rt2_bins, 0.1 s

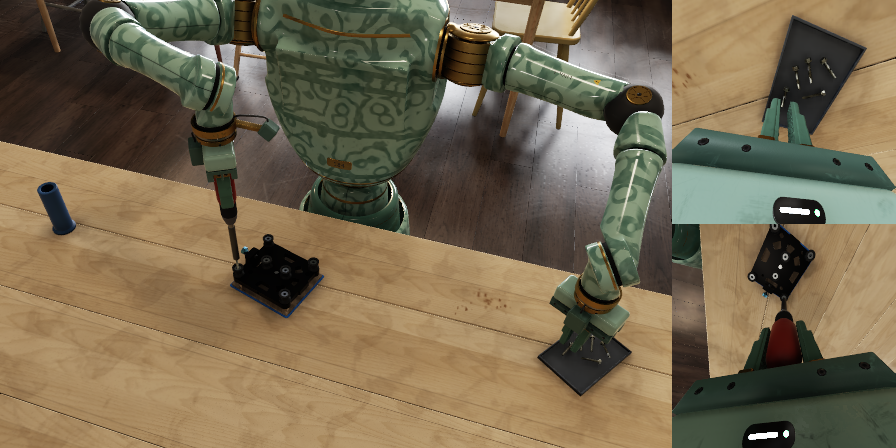R 510 -99 247, 0 1 -100, 87 50 0, 34. L 472 533 39, 0 0 -100, 51 86 0, 12. Base. Camera 1168 294 917, -68 -20 -71, -30 95 2

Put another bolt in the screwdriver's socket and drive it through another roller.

0 128 128 127 128 128 128 255 128 128 128 128 128 128 227 128 128 128
